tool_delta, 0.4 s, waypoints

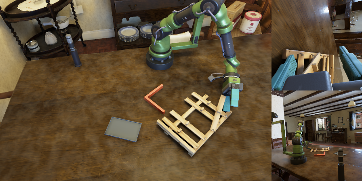R 397 684 502, -19 40 -89, -9 -91 -39, 91. Camera 1508, -3 74 67, 100 4 0

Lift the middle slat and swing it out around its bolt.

R499495507505500499503
